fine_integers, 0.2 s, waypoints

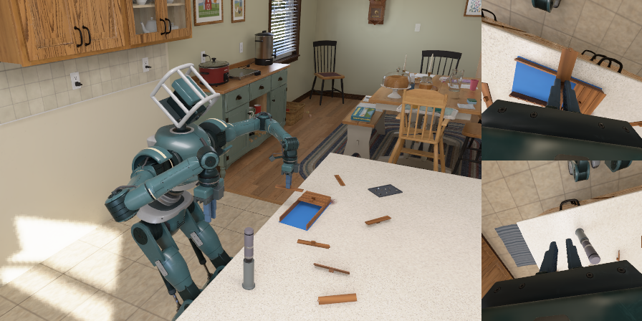R 380 -330 299, 0 0 -100, 0 100 0, 17. L 385 330 127, 0 0 -100, -12 99 0, 7. Base. Camera 1033 -1293 985, -45 80 -39, 87 49 0
37995,-33046,29857,-62,31412,-4,1744,38459,33044,12651,1853,-31319,72,682,0,0,0

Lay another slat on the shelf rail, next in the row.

37997,-33053,29830,-63,31420,-1,1744,39435,33254,12251,6061,-30790,80,0,-2,22,4
